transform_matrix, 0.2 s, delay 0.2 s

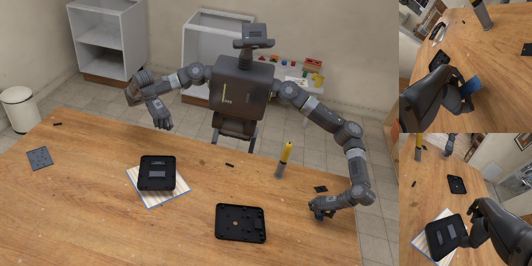R 380 -269 294, 0 0 -100, 50 86 0, 23, tips 16 20 106, 17 74 108, 6 43 75, -10 40 66, -22 39 59. L 413 469 44, 8 -1 -100, 14 99 0, 18, tips 18 -23 107, 17 -67 108, 7 -44 66, -10 -42 59, -22 -41 53. Base. Camera 1323 106 1126, -75 -17 -65, -27 96 7
right matrix: -0.865 0.502 0.000 0.380 0.502 0.865 0.004 -0.269 0.002 0.004 -1.000 0.294; gripper: 0.023; thumb: 0.016 0.020 0.106; index: 0.017 0.074 0.108; middle: 0.006 0.043 0.075; ring: -0.010 0.040 0.066; little: -0.022 0.039 0.059
left matrix: -0.987 0.139 0.085 0.413 0.139 0.990 -0.010 0.469 -0.085 0.001 -0.996 0.044; gripper: 0.018; thumb: 0.018 -0.023 0.107; index: 0.017 -0.067 0.108; middle: 0.007 -0.044 0.066; ring: -0.010 -0.042 0.059; little: -0.022 -0.041 0.053
base: 0.000 0.000 0.000

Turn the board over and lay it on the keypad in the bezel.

right matrix: -0.865 0.502 0.001 0.380 0.502 0.865 0.004 -0.269 0.002 0.004 -1.000 0.294; middle: 0.006 0.043 0.074; ring: -0.010 0.041 0.066
left matrix: -0.987 0.139 0.085 0.413 0.139 0.990 -0.011 0.469 -0.086 0.001 -0.996 0.044; gripper: 0.003; thumb: 0.017 -0.025 0.105; index: 0.017 -0.064 0.106; ring: -0.010 -0.042 0.058; little: -0.021 -0.041 0.053
